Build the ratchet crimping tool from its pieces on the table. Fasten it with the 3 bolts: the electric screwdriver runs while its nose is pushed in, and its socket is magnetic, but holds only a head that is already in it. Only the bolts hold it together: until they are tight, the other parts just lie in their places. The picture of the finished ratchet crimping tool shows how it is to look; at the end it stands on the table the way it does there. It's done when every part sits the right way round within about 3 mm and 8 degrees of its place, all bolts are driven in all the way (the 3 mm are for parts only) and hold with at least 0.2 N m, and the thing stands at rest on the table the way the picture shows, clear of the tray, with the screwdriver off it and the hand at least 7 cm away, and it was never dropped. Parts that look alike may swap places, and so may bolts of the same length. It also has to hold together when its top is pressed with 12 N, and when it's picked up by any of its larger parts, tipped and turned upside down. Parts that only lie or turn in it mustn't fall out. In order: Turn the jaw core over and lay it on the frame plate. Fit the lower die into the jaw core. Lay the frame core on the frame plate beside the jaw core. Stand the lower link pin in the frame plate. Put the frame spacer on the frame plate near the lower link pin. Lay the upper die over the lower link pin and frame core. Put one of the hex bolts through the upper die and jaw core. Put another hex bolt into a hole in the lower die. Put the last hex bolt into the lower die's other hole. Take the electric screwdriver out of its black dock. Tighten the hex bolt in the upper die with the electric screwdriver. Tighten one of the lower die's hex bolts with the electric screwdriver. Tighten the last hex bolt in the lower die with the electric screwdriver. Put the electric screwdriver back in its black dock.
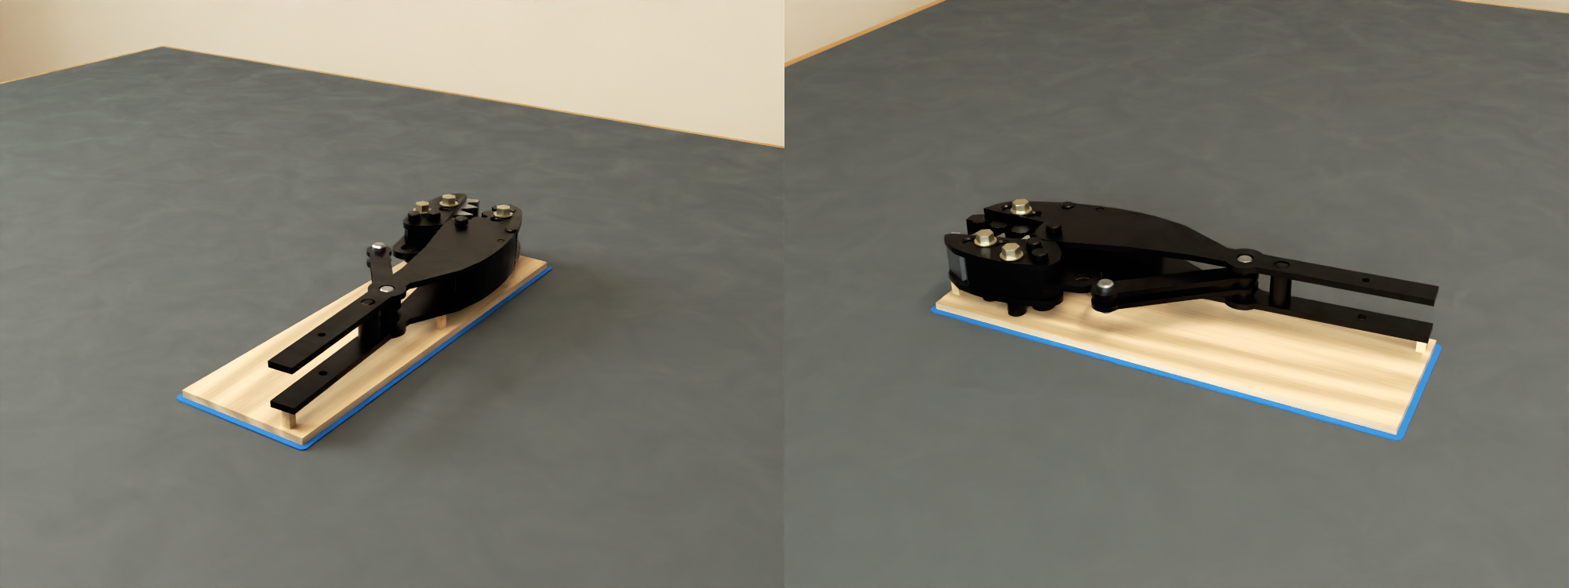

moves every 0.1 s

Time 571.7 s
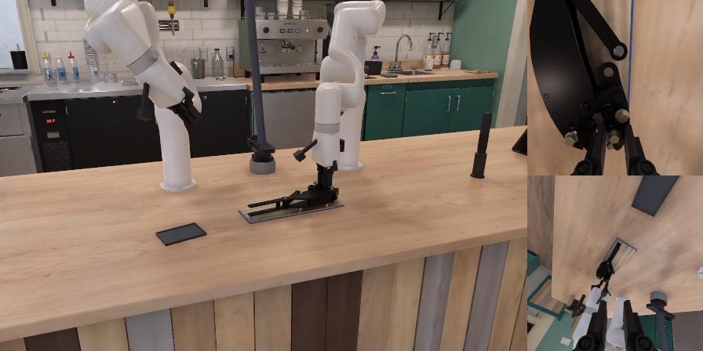C518 R454547509554580525428528564019e400487597 L547609562500600500462500593022e578483639

hold
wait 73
L500497501
L500494500
L503488498
L508482496500499500527
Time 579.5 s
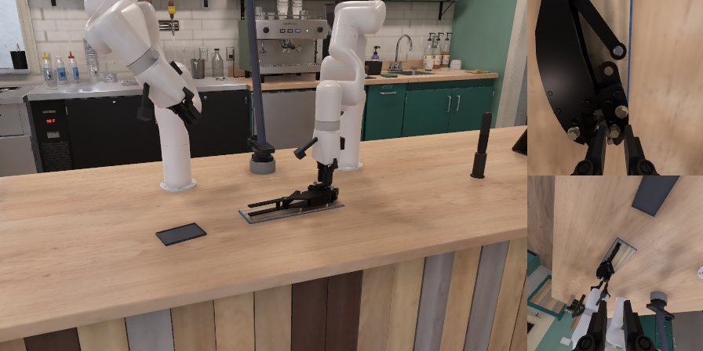C518 R454547509554580525428528564019e400487597 L547607562500600500462500593022e579483641

L520479490500496500500
L532480485501493500500
L541480482501491500500
L544479481500491500500
L545480482500491500500
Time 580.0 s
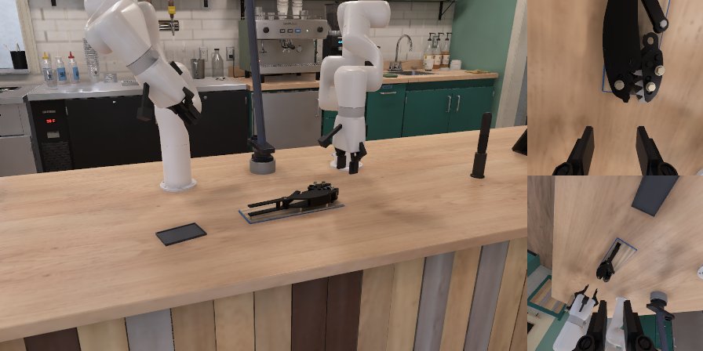C518 R454547509554580525428528564019e400487597 L563596556499600500452500588049e583483646

L545481483501491499500
L548482487501491499500
L548483492500491500500
L549483495500491500500
L548484497500491499500
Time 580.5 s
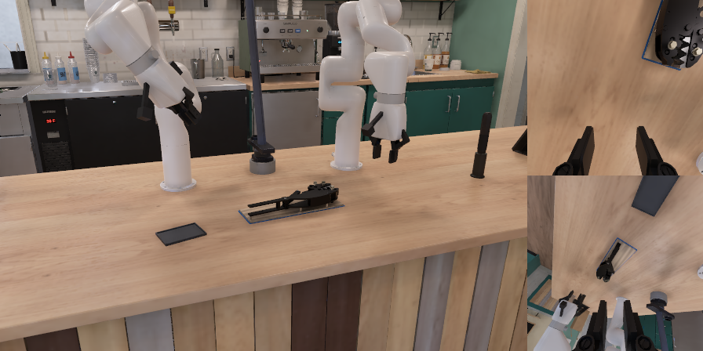C518 R454547509554580525428528564019e400487597 L589586549499600500438499578049e584483647

L549485500500491499500
L548485503500491500500
L549485506501491500500
L550485508501491499500
L548486510500492499500
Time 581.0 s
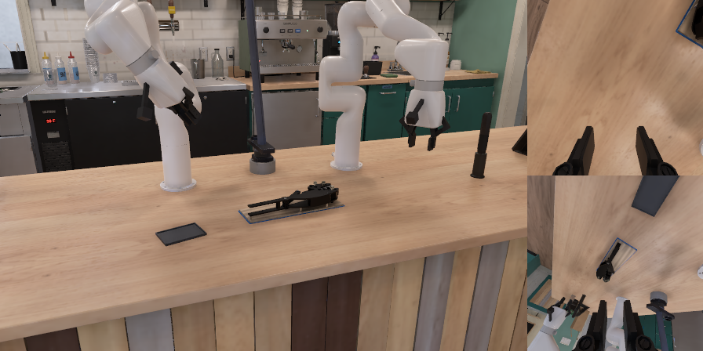C518 R454547509554580525428528564019e400487597 L615577551500600500425499567049e586483647

L551486512500491500500
L551485515500491500500
L546486517501492499500
L548486521501491499500
L545489523500492500500
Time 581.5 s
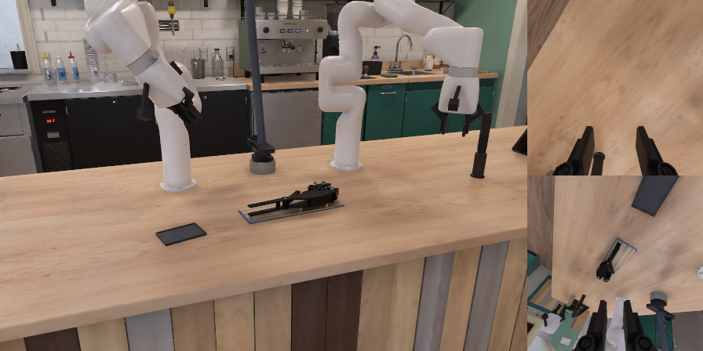C518 R454547509554580525428528564019e400487597 L645569560500600501415500552049e587483647

L545489526500492500500
L544489528500492500500
L542488530500492499500
L540488533501491499500
L537487536501491500500
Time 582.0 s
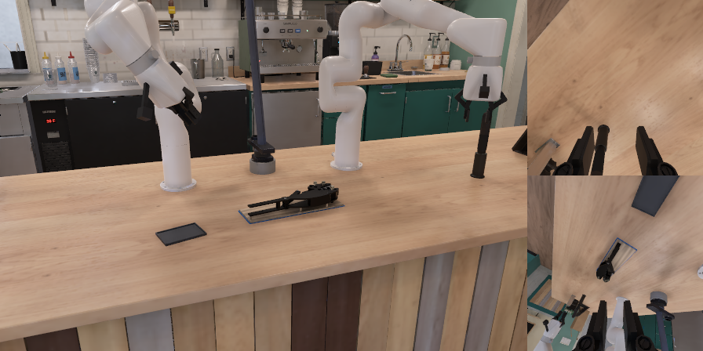C518 R454547509554580525428528564019e400487597 L669562577501600501407500538049e589483646

L533488538500492500500
L533488540500492499500
L533490543500492500500
L532492543500492500500
L529492542500492500500
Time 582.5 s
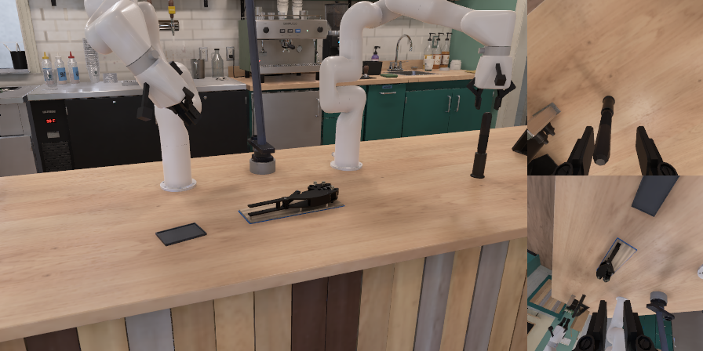C518 R454547509554580525428528564019e400487597 L686557599501600500403500523049e591483646

L523497536501493500500
L518503530500495500500
L511507517500497500500
L504508506
hold
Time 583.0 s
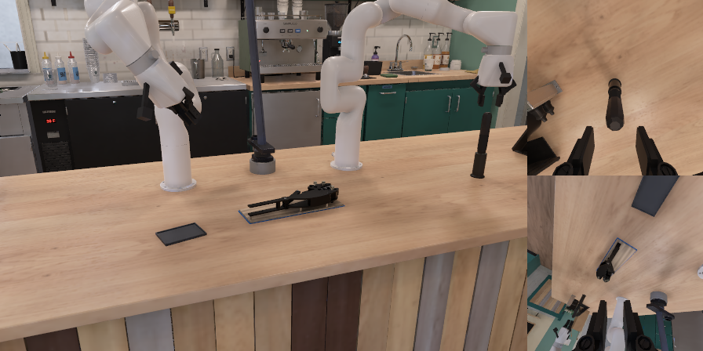C518 R454547509554580525428528564019e400487597 L694558612500600500401500515049e593484644

L500502500
L501499500500500499500
hold
hold
hold
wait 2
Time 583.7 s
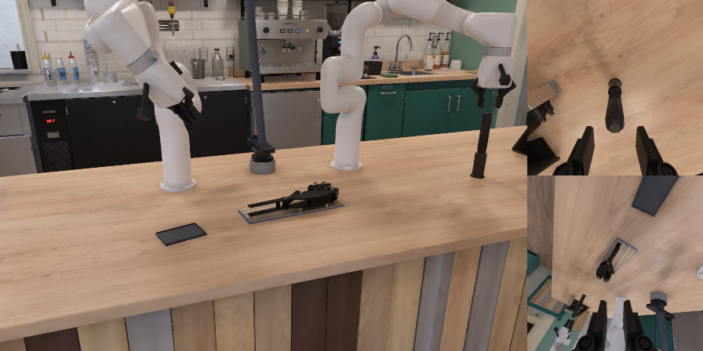C518 R454547509554580525428528564019e400487597 L694558612501600501401501515049e593484645

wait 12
L500502500500499500500
L500504501500498500500
L499508501499497500500
L500511501499495500500
L501516502499496500500
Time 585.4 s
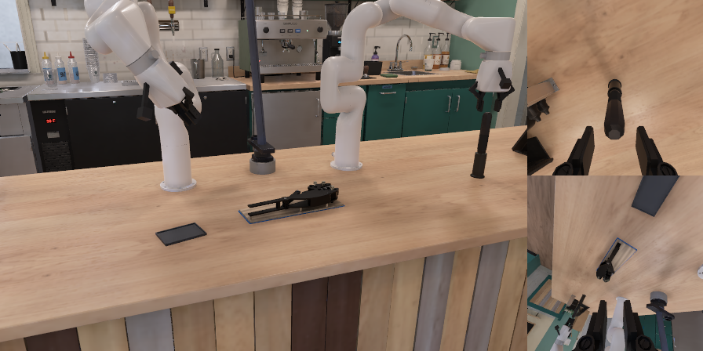C518 R454547509554580525428528564019e400487597 L695562612501600500400501509049e593484644

L501519501
L501522502500499500500
L500521501
L500519502
L501516501
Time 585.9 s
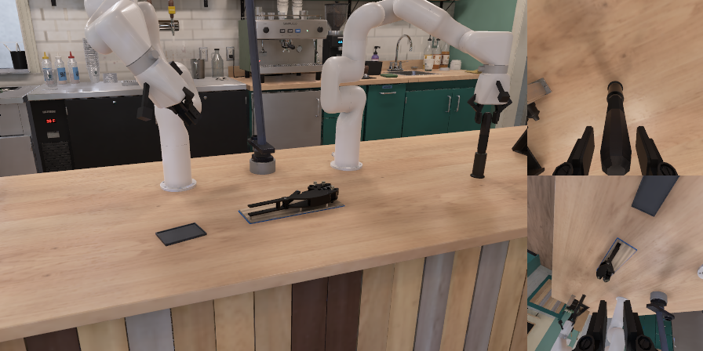C518 R454547509554580525428528564019e400487597 L695574613500600500400500508049e595484642

L500512500
L500506500
L500503499
hold
hold
L500500500500500500464
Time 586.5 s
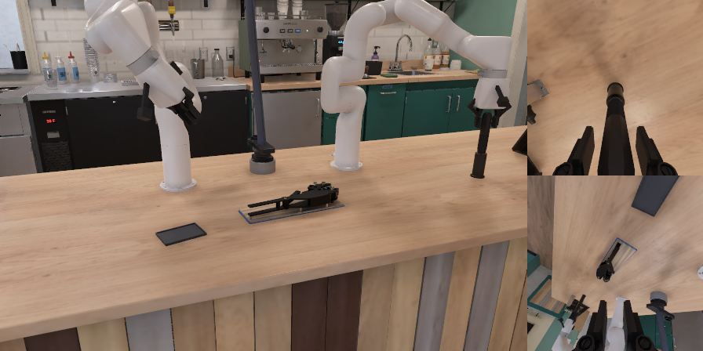C518 R454547509554580525428528564019e400487597 L695576613501600500400501508049e596485640

hold
hold
hold
hold
hold
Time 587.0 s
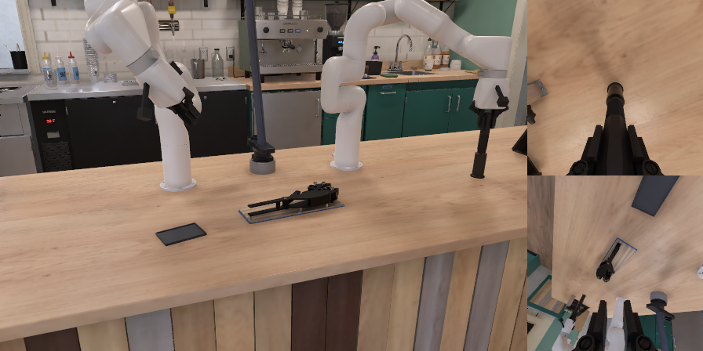C518 R454547509554580525428528564019e400487597 L695576613501600500400501508028e596485640

hold
hold
hold
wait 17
L500498500
L500496501
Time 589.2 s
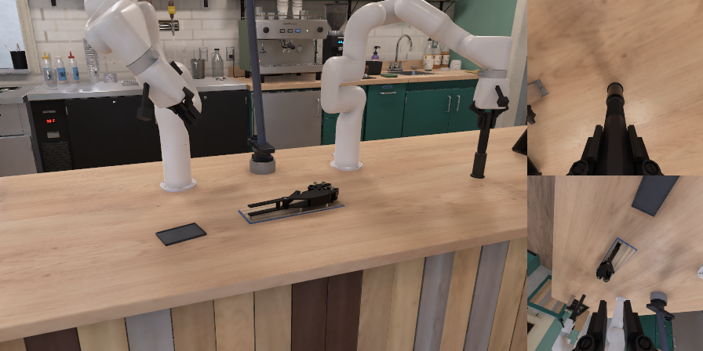C518 R454547509554580525428528564019e400487597 L695576613500600500400501508028e596485640

L500490500
L501485499
L501478499
L500474500
L501469500
